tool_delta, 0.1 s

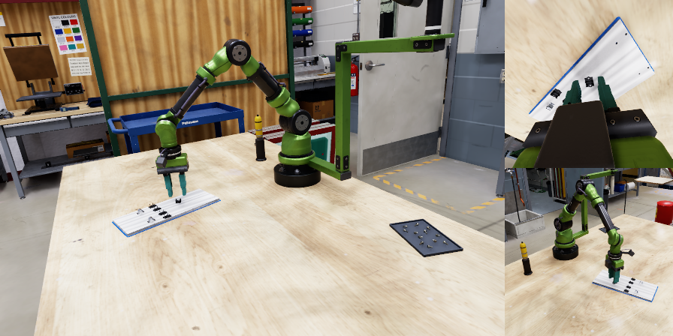R -282 430 1043, 0 100 0, 100 0 9, 34. Camera 473, -3 33 94, 100 8 0

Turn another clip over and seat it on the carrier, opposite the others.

R499500504
